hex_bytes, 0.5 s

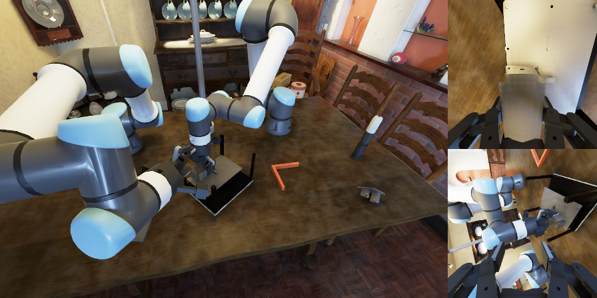R -100 377 383, 25 38 89, -28 91 -31, 59. L -86 599 571, 0 100 0, 72 0 -69, 49. Camera 1446, 0 66 76, 100 0 0

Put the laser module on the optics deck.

8008008008008008005017FD802832810802786898
